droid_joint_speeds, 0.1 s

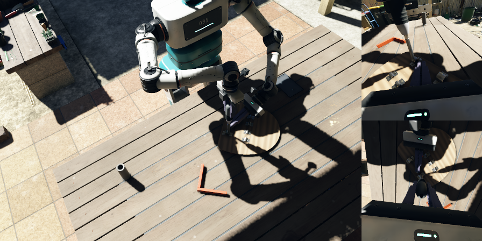R joints 98 26 -95 92 -83 88 -24, 477 -94 197, 0 0 -100, 100 -1 0, 31. L joints 38 27 -63 79 -72 46 -77, 449 -64 28, 0 -90 -45, -100 0 0, 2. Torso joints 362. Base. Camera 1113 -584 1287, -54 21 -81, 51 85 -12

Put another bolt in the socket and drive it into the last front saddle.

[-0.10, 0.05, -0.06, 0.15, -0.11, -0.10, 0.10, 0.83, 0.01, -0.02, -0.02, -0.04, 0.05, 0.00, -0.05, 1.00, -0.008, 0.000, 0.000, 0.00]
